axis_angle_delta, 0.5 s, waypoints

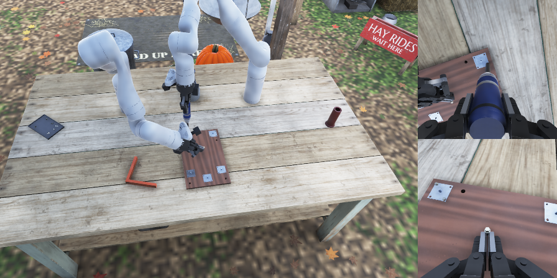R 407 -8 816, -19 67 -72, 97 25 -2, 2. L 280 -47 961, 1 1 -100, -96 30 0, 34. Camera 1171 -114 1844, -61 12 -78, 15 99 3

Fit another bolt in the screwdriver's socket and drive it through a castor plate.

right position: 0.1 0.7 -2.1; rotation: 0.70 -0.65 0.30 1.7; gripper: 0.0
left position: -0.1 0.0 -0.4; rotation: -0.01 -1.00 -0.03 0.3; gripper: 0.0
